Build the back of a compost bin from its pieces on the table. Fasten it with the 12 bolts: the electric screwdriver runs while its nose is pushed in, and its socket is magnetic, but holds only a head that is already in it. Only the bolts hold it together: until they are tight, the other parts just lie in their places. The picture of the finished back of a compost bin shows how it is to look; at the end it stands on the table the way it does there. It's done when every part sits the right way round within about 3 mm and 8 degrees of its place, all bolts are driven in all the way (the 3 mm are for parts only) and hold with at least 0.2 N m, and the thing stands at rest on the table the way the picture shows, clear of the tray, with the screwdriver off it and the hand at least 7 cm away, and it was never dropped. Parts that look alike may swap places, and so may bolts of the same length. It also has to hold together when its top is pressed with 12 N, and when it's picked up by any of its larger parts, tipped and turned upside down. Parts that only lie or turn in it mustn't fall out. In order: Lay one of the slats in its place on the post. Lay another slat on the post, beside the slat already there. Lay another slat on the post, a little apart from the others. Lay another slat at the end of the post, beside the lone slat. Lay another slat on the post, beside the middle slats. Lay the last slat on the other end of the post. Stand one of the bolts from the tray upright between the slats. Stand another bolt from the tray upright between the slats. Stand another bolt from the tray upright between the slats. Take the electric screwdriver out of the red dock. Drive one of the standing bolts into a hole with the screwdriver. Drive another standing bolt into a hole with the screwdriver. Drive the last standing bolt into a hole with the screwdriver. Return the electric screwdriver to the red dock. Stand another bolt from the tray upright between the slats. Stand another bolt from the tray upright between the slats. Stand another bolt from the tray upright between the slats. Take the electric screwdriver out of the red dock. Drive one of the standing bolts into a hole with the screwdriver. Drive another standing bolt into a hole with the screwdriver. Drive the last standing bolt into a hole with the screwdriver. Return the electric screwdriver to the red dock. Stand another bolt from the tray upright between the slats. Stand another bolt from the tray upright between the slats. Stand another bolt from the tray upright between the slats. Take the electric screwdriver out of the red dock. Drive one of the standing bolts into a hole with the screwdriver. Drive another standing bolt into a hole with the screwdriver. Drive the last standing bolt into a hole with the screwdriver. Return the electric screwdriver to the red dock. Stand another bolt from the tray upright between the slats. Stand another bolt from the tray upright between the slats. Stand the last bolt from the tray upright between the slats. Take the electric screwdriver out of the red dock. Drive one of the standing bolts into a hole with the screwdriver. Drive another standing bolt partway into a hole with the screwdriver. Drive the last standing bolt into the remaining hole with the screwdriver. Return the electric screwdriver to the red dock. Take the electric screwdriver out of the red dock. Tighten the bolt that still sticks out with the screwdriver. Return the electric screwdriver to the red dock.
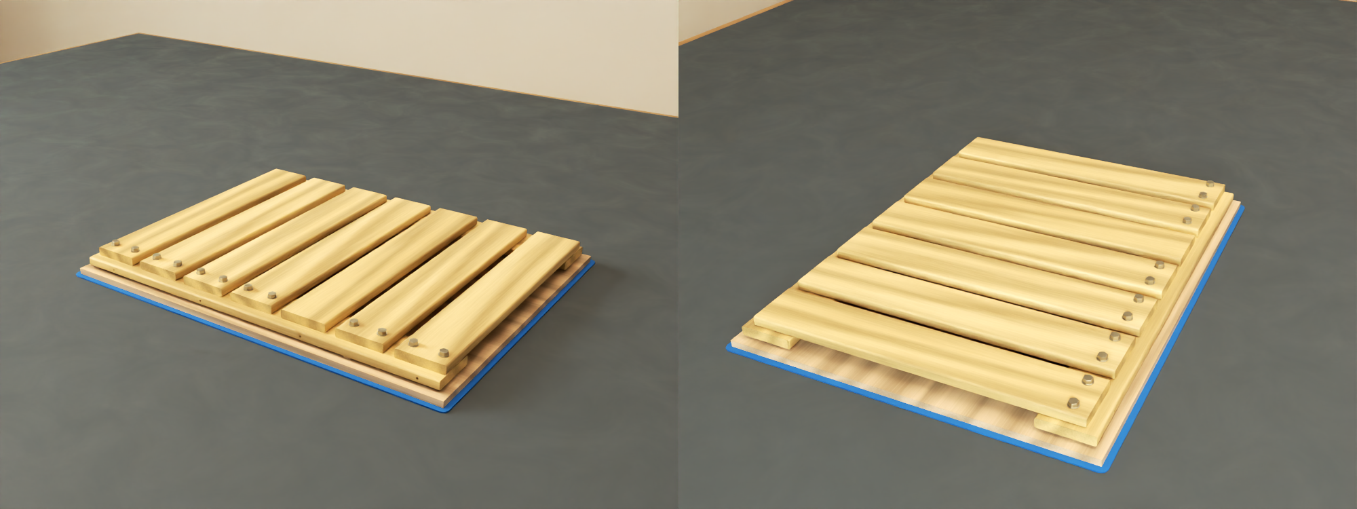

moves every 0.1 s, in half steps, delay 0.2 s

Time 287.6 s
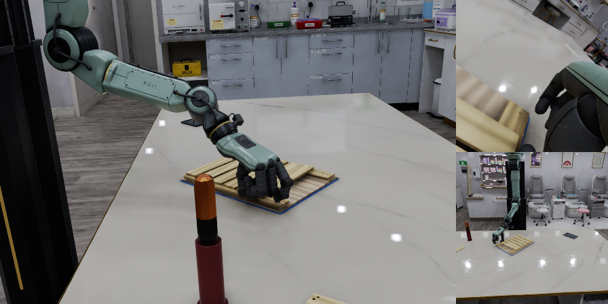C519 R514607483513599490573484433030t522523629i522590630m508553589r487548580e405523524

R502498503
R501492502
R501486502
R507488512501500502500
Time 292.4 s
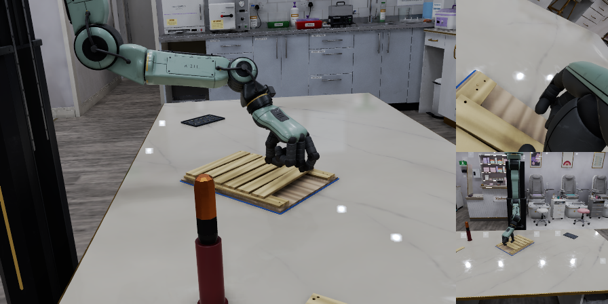C519 R530601509502600500574498432030t522523629i522590630m508553589r487548580e418523522

R468508444492500493500
R466506443494500492500
R465506444494502492500
R463506445492502493500
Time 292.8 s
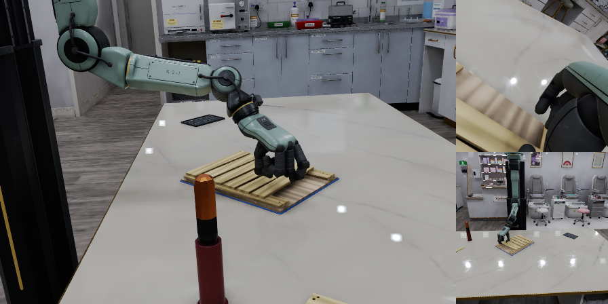C519 R523603496507600496574491433030t522523629i522590630m508553589r487548580e410523523

R465506451494500495500
R474506462495500496500
R485508477495500496500
R493514490
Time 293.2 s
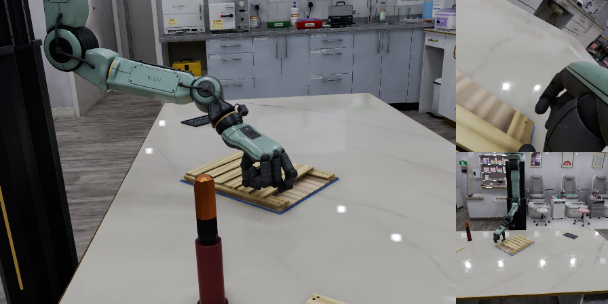C519 R515604485512599492573486433030t522523629i522590630m508553589r487548580e404522524

R499516498
R501514502
R501508502
R501504502
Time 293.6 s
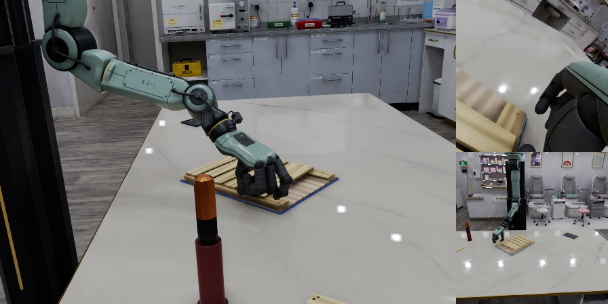C519 R514607483513599490573484433030t522523629i522590630m508553589r487548580e404523525

R504500502
R504500502
R502500503
R502498503
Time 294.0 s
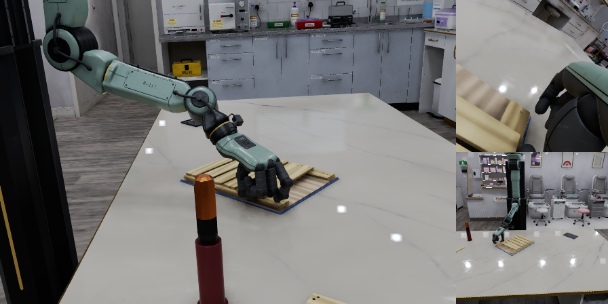C519 R514607483513599490573483433030t522523629i522590630m508553589r487548580e405523524

R501496502
R500490500
R504486505
R511488517501500502500
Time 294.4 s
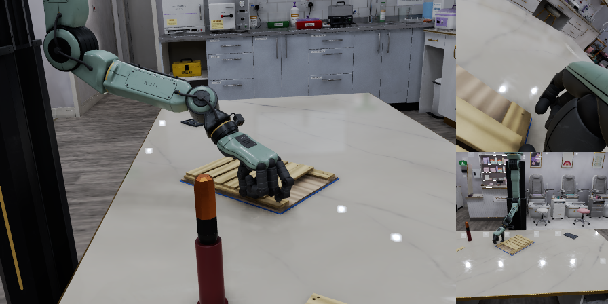C519 R515607483513599490573484433030t522523629i522590630m508553589r487548580e404523524

R519490531505500504500
R528492544506500505500
R534494552505500506500
R532494556506500508500
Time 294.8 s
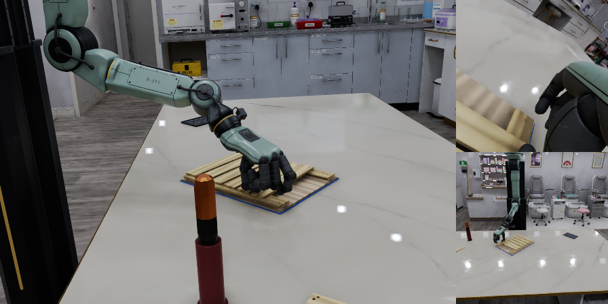C519 R518604488512599492573486433030t522523629i522590630m508553589r487548580e407523523

R532492556508500507500
R530492555508500507500
R532492556508500507500
R534492555506500508500
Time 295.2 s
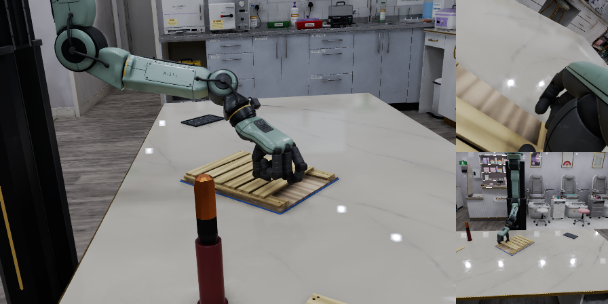C519 R525603501507600496573493432030t522523629i522590630m508553589r487548580e414523522

R532492551506500508500
R525492543506498505500
R515494529
R504498512501500502500
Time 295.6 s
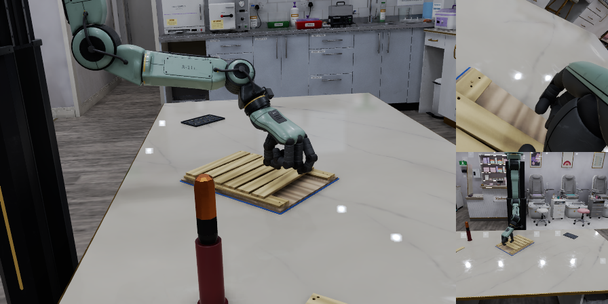C519 R532601513501600500573499432030t522523629i522590630m508553589r487548580e423522523

R501500502
hold
hold
hold
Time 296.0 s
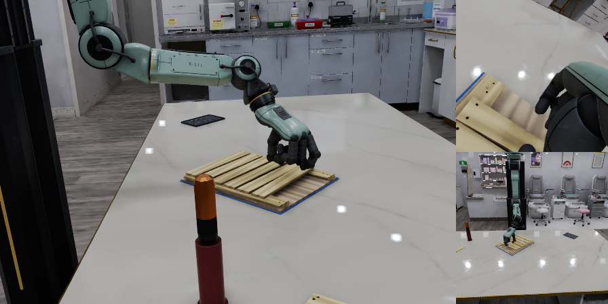C519 R533601516500600501573501432030t522523629i522590630m508553589r487548580e424522523

hold
hold
hold
hold
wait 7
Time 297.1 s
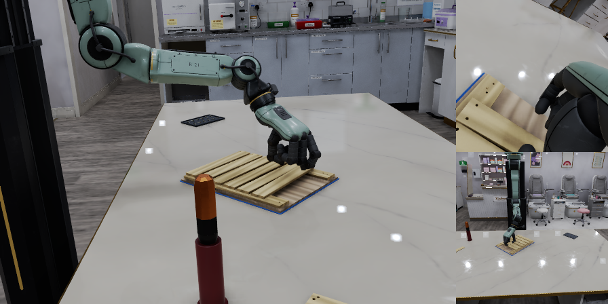C519 R533601516500600501574501432030t522523629i522590630m508553589r487548580e424522523

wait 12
R492500486499500498500
R484500469498500497500
R475504457496500495500
R468508449495500494500
R469508446495500494500
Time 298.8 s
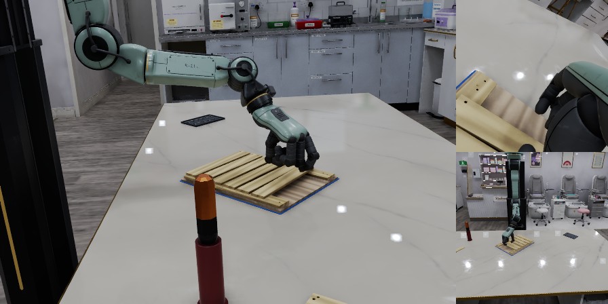C519 R530601510502600500574498432030t522523629i522590630m508553589r487548580e420523523

R468508444494500495500
R468506444492500493500
R467504447494500492500
R466506448494500492500
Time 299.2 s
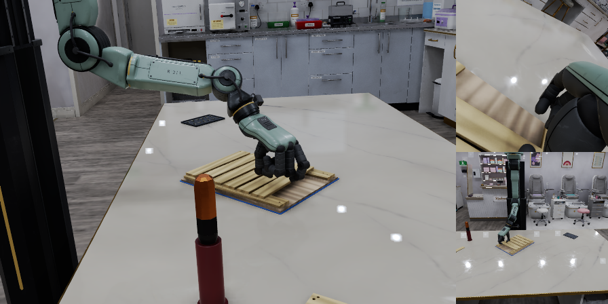C519 R523603497507600496574492433030t522523629i522590630m508553589r487548580e411523522

R467506447492500493500
R471506452494502495500
R477506460495502496500
R488508474
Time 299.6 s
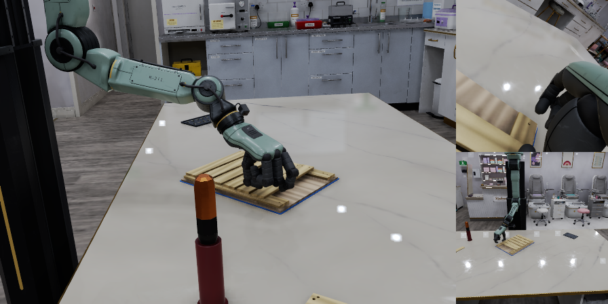C519 R516604485512599492573486433030t522523629i522590630m508553589r487548580e405523524

R496512491499500498500
R499514498
R500514500
R501510502
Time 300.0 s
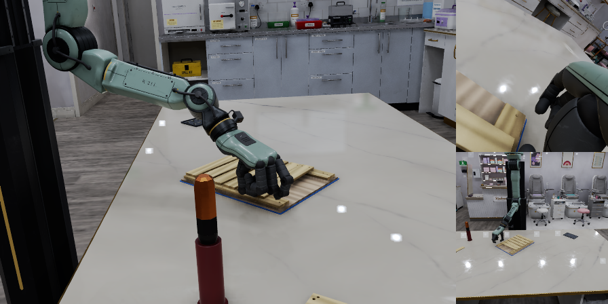C519 R514606482513599491573484433030t522523629i522590630m508553589r487548580e404523525

R502504503
R504500505
hold
R502500503
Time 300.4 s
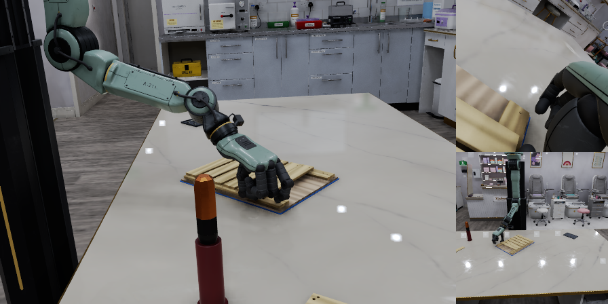C519 R515608483513599490573484433030t522523629i522590630m508553589r487548580e405523524

R502500503
R502498503
R502496503
R501490502
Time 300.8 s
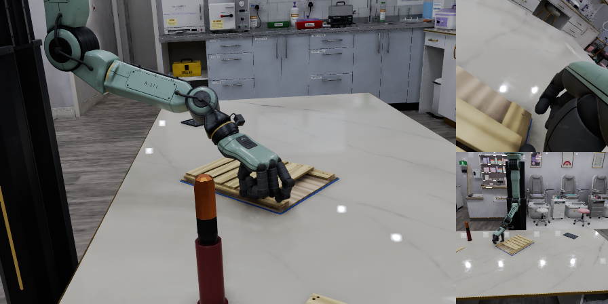C519 R515608483513599490573484433030t522523629i522590630m508553589r487548580e405523524

R500486500
R506488511501500502500
R515490526502500503500
R525492539504500505500
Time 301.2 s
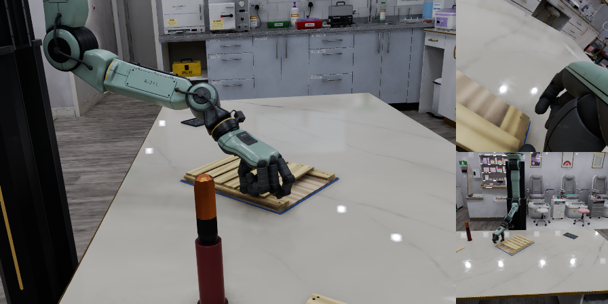C519 R516605484513599491573485433030t522523629i522590630m508553589r487548580e405523524

R532494549505500506500
R533494553506500508500
R532492556506500508500
R531492554508500507500
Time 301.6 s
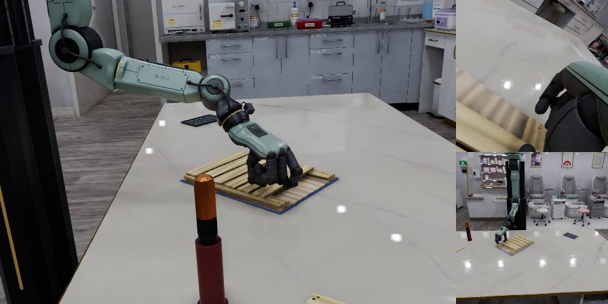C519 R522604495508599494573490432030t522523628i522590630m508553589r487548580e410523523

R533490553506498505500
R531492554508498507500
R531492554508500507500
R528492547506500505500
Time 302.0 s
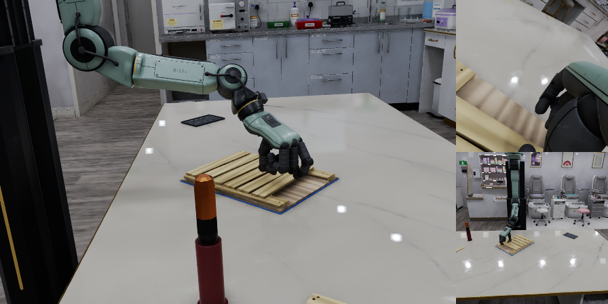C519 R529602507504600498574496432030t522523628i522590630m508553589r487548580e418523522

R521494537504500505500
R511496522502500503500
hold
hold
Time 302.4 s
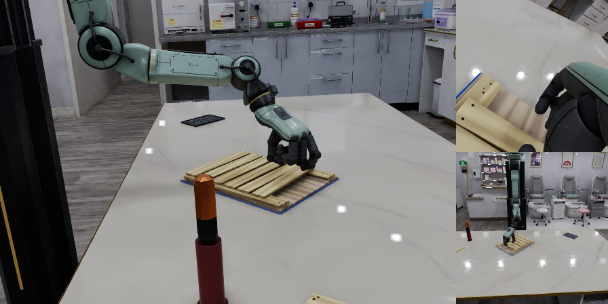C519 R533600515500600501573501432030t522523628i522590630m508553589r487548580e424522523

hold
hold
hold
hold
hold
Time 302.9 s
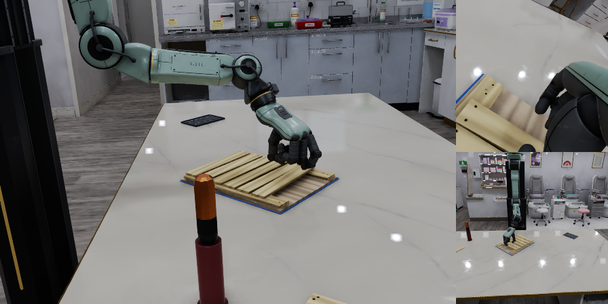C519 R533600515500600502573501432030t522523628i522590630m508553589r487548580e424522523

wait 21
R508502511496498495500
R521508524492496489500
R527514532488496487500
R528516537486496485500
R523514530490496487500
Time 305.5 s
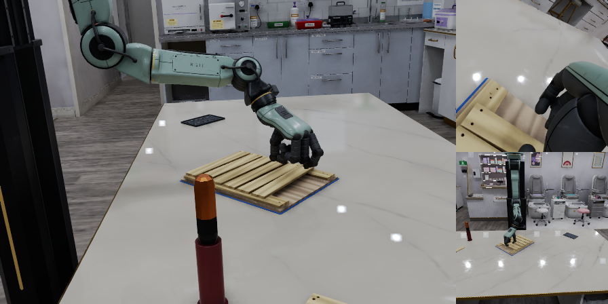C519 R537602519506600497575494434030t522523628i522590630m508553589r487548580e427522525

R512512516494496492500
R504512505
R502512499
R502508499
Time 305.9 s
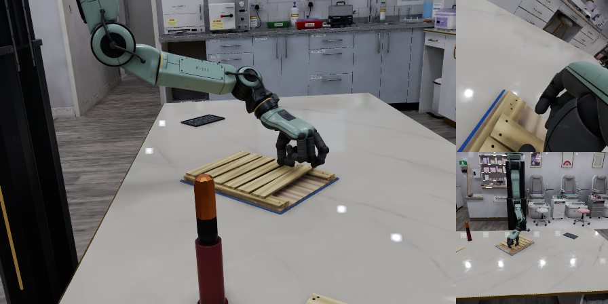C519 R541605524513599490576484437030t522523629i522590630m508553589r487548580e430521526

hold
hold
R500500500
hold
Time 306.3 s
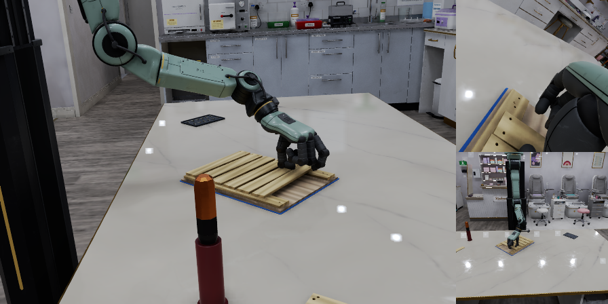C519 R541606523513599491576484437030t522523628i522590630m508553589r487548580e430521526

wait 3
R500502500
hold
R500502500
hold
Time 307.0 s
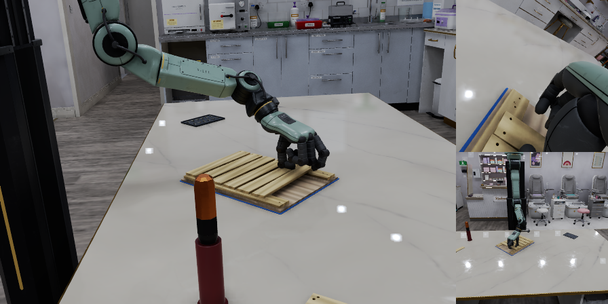C519 R541606524513599491576484437030t522523628i522590630m508553589r487548580e431521526

R500502500
hold
R500502497
R502502496t500499501
R505502496
R505502496
